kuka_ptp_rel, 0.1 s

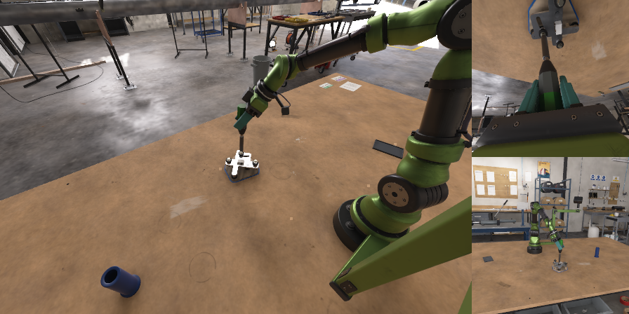R joints 21 15 31 106 12 42 -67, 460 131 204, 38 42 -83, -74 67 0, 38. Camera 46 452 550, 57 -42 -70, -59 -80 0

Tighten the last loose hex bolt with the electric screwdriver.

PTP_REL {A1 1.28, A2 -2.40, A3 0.53, A4 2.19, A5 1.81, A6 0.49, A7 -1.62}
GRIP(31.8)
